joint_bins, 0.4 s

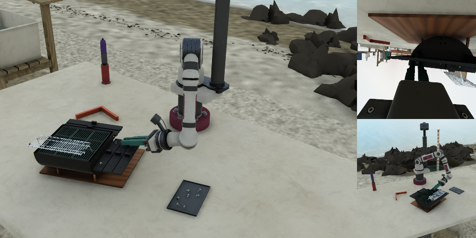R joints -37 59 100 -94 97 -49, 380 18 94, 26 -92 -30, 96 27 -1, 6. Camera 1178 902 839, -68 -55 -49, -64 77 1

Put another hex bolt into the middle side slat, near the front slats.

128 129 127 128 128 129 21
